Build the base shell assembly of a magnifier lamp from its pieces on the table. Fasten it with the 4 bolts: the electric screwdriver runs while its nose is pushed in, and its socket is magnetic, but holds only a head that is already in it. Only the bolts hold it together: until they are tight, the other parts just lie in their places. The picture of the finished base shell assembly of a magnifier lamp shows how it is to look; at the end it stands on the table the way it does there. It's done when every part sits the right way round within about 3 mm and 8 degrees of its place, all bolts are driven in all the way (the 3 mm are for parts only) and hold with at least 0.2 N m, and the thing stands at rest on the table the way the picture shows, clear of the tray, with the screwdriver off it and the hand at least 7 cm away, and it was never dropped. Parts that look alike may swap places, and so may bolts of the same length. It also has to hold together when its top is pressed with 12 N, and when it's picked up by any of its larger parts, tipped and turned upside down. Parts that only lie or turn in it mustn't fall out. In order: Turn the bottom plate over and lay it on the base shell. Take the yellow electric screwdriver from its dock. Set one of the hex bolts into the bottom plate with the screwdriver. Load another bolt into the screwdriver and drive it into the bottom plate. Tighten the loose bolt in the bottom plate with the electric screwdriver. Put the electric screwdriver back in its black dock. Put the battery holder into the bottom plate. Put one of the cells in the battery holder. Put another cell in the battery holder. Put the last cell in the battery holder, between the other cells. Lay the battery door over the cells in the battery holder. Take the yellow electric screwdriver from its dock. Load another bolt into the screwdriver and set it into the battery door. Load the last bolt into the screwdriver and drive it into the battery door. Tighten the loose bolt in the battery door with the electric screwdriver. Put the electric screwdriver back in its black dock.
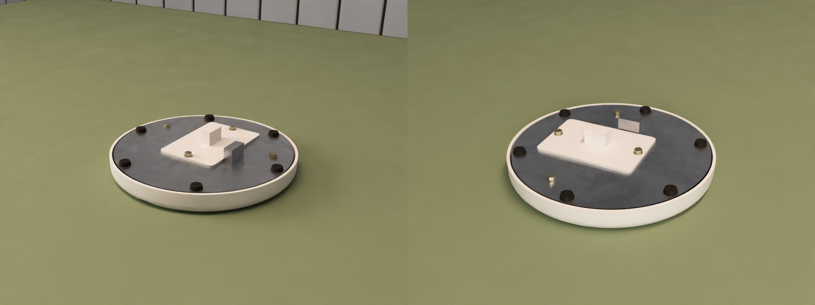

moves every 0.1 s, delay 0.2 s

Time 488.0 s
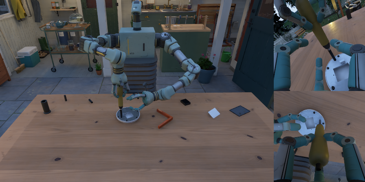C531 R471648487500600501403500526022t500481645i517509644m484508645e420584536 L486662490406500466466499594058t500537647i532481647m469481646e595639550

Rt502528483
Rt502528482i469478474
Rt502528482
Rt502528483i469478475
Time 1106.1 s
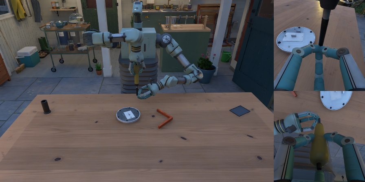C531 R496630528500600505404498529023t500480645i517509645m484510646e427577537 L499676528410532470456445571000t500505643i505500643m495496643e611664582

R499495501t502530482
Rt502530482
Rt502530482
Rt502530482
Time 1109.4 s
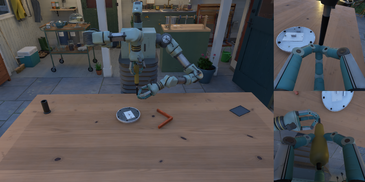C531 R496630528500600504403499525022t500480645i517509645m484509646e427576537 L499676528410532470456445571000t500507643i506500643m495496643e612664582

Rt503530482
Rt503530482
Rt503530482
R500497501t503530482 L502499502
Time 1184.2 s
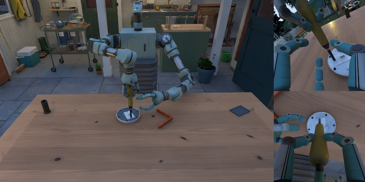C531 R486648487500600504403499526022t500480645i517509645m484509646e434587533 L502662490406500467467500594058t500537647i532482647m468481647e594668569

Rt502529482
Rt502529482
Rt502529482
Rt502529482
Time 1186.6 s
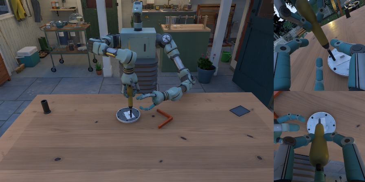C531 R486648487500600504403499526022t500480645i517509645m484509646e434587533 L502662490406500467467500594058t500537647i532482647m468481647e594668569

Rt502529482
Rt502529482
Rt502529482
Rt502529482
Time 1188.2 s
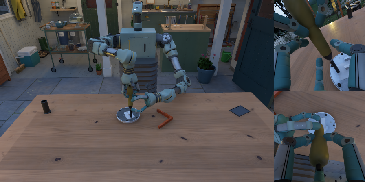C531 R486648487500600504403499526022t500481645i517509645m484509646e434586533 L489662485406500467467500594058t500537647i532482647m468481647e584668563

Rt502529482
Rt502529482 L499499501
Rt502529482i468477473 Lt500495500i496502500m504503500
Rt502529482
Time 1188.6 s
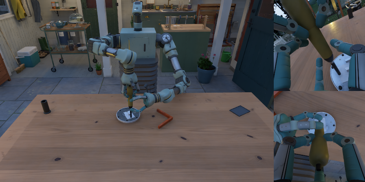C531 R486648487500600504403499526022t500480645i517509645m484509646e434586533 L488662484406500467467500594058t500537647i532482647m468481647e583668562

Rt502529482 Lt500495500i496502500m505503500
Rt502529482 Lt500495500i496502500m505502500
Rt502529482 Lt500495500i496502500m505502500
Rt502529482 Lt500499500i496503500m505503500
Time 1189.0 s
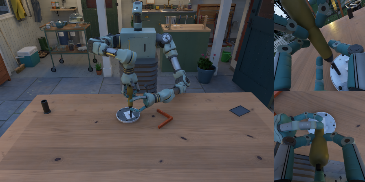C531 R486648487500600504403499526022t500480645i517509645m484509646e434586533 L488662485406500467467500594049t500532647i528484647m472484647e583668562

Rt502529482 Li496503500m504503500
Rt502529482 Li496503500m504503500
Rt502529482 Li496502500m505503500
Rt502529482 Li495502500m505502500
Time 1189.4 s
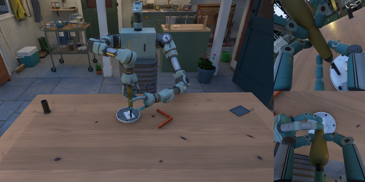C531 R486648487500600504403499526022t500480645i517509645m484509646e434587533 L488662485406500467467500594041t500531647i524486647m477487647e583668562

Rt502529482 Li495502500m505503500
Rt502529482 Li496502500m500500499
Rt502529482 Li496503500
Rt502529482i468476473 Li495503500
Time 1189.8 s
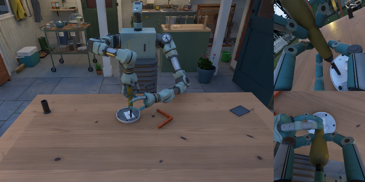C531 R486648487500600504403499526022t500480645i517509645m484509646e434587533 L488662484406500467467500594034t500532647i518489647m482489647e583668562

R499502501t502529482 Lt500492497i492505496m510506496
Rt502529482 Lt500479492i479513486m524514487
Rt502529482 Lt500469485i469519474m534520476
Rt502530482 Lt500467483i469521472m530521475
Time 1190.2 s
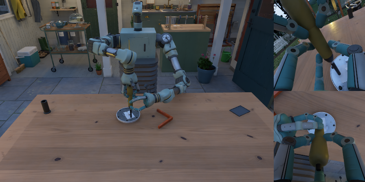C531 R486648487501600504403499526022t500480645i517509645m484509646e434587533 L488662484406500467467500594029t500530647i514490646m484490645e583668562

Rt502530482i469477474m527483480 Lt500466482i476522478m522521480
Rt502530482i469478475 Li478522479m519521481
Rt502530482 Li479522479
Rt502530482 Lt500468483i479523479m519522482
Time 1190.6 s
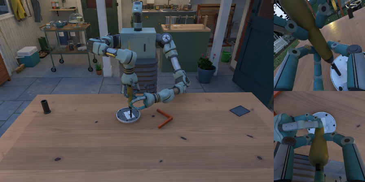C531 R486648487501600504403500526022t500480645i517508645m484509646e434587533 L487662484406500467467500594018t500528646i506491642m494491642e582668562

R498501501t502530482i468478474 Li480523479
Rt502530482 Lm518522482
Rt502530482m527482480 Li480524480m518523482
Rt502530482 Li481524480m517523482
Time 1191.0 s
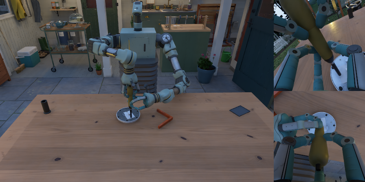C531 R486648487501600504403499526022t500480645i517509645m484509646e434587533 L487662484406500466466500594017t500529646i506491643m494491642e582668562

Rt502530482
Rt502530482 Lm516523482
Rt502530482 L501499502t500467482i482524480
Rt502530482 Lm515523483
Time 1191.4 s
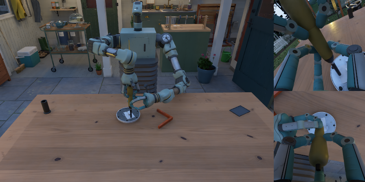C531 R486648487501600504403500526022t500480645i517509645m484509646e434587533 L487662484406500466466500594017t500529646i507492643m494491642e582668562

R498502501t502530482 L501500502i483525480
R498503501t502530482 Li483525481
Rt502530482 L501501502m514524484
R498503500t502530482 Li484525481m513524484
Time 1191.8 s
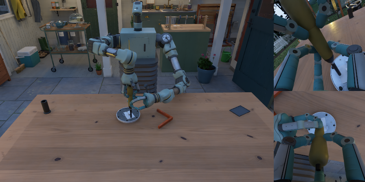C531 R486648487501600504403500526022t500480645i517509645m484509646e434587533 L487662484406500466466500594017t500529646i507492643m494492642e582668562

Rt502530482 L501501503
R498503500t502530482 Li485525482m512524485
Rt502530482 L501501503i485526482
R498503500t502530482 Lt500466481m511524485
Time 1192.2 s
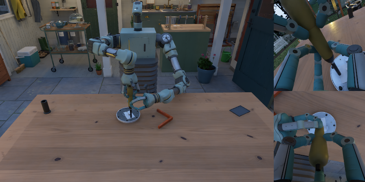C531 R486648487501600504403500526022t500480645i517509645m484509646e434587533 L487662484406500466466500594017t500529646i507492643m494492642e582668562

Rt502530482 Li486526482m511524486
Rt502530482 Lm510525486
Rt502530482 Li486527482
Rt502530482 Li487527482m509525486
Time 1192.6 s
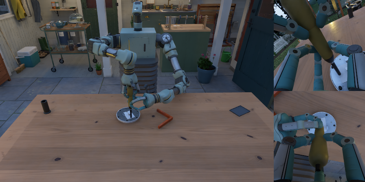C531 R486648487501600504403500526022t500480645i517509645m484509646e434587533 L487663484406500466466500594017t500529646i507492643m494492643e582669562

Rt502530482 L501500503i487527483
Rt502530482 Li487526483
Rt502530482 Lm508526487
Rt502530482
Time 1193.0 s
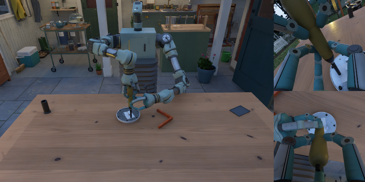C531 R486649487501600504403500526022t500480645i517509645m484509646e434587533 L488663484406500466466500594017t500529646i507493643m494492643e582669562

Rt502530482
Rt502530482
Rt502530482i468477473
Rt502530482
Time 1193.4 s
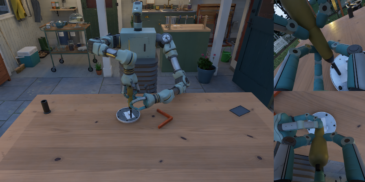C531 R486649487501600504403500526022t500480645i517509645m484509646e434587533 L488663484406500466466500594017t500530646i507493643m493492643e582669562

Rt502530482i468479475 Lt500464480i488525484m507525487
Rt503530482m526480480 Li488524485m507524488
Rt502530482i468478474
Rt502530482i468477473
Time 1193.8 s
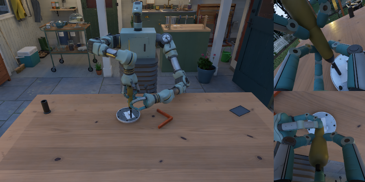C531 R486649487501600504403499526022t500480645i517509645m484509646e434587533 L488663484406500466466500594017t500530646i507493643m493493643e582669562

Rt502530482
Rt502530482i468478474
Rt502530482
Rt502530482 Li487525484
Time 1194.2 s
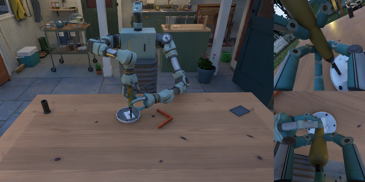C531 R486649487501600504403499526022t500480645i517509644m484509646e434587533 L488663484406500466466500594017t500530646i507493643m493493643e582669562

Rt502530482 Lm507525488
Rt502530482
Rt502530482
Rt502530482i468477474
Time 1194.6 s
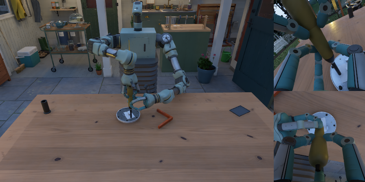C531 R486649487501600504403500526022t500480645i517509644m484509646e434587533 L488663484406500466466500594017t500530646i507493643m493493643e582669562

Rt502530482 Lt501464479
Rt502530482
Rt502530482i469478475 Lt501464479
Rt502530482
Rt502530482i469477474 Lm506525488
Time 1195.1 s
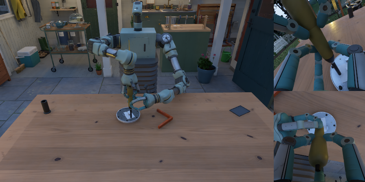C531 R486649487501600504403500526022t500480645i516509644m484509646e434587533 L488663484406500466466500594017t500530646i507493643m493493643e582669562

Rt502530482
Rt502530482
Rt502530482
Rt502530482
Rt502530482
Rt502530482 Lt501464479
Rt502530481m528483480 Lt501464479
Rt502530481 Lt501464479
Rt502530482 Lt501464479
Rt502530482 Lt501464479
Rt502530482 Lt501464479
Rt502530482 Lt501464479
Rt502530482 Lt501464479m505525488
Rt502530482 Lt501464479
Rt502530482 Lt501464479
Rt502530482 Lt501464479
Rt502530482 Lt501464479
Rt502530482 Lt501464479
Rt502530482 Lt501464479
Rt502530482 Lt501464479
R498501500t502530482m529483480 L501499503t501464479
Rt502530482 Lt501464479
R498500500t502530482i470477475 L501498503t501464479
Rt502530482 L501497503t501466482i489523486m504523490
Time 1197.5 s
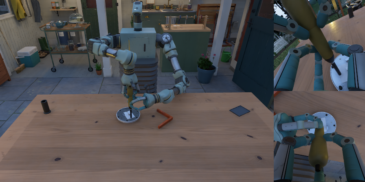C531 R486649487501600504403500526022t500480645i516509644m484509646e434587533 L488663484406500466466500594017t500530646i507493643m493493643e582669562

R498499500t502530481 Lt501471486i493520490m501520493
R498499500t502530481i469476474 Lt501479492i493511494m502511496
R498499500t502530481 L501497503t500492498i498505498m501504499
Rt502530481i470477475 Lt500501500i501500500m499500500
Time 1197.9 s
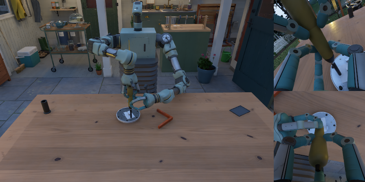C531 R486648487501600504403500526022t500480645i516509644m484509646e434587533 L488662484406500466466500594017t500530646i507493643m493493643e582669562

Rt502530481 Lt500502500i502500500m498500500
R499499501t502530481 L501498503500500500500t500503500i503500500m497500500
R499499501500497500500t502530481 L507498505t500503500i504500500m496500500
R499498501500495500500t502530481i471477476 L515499508t500512500i522491501m478491502
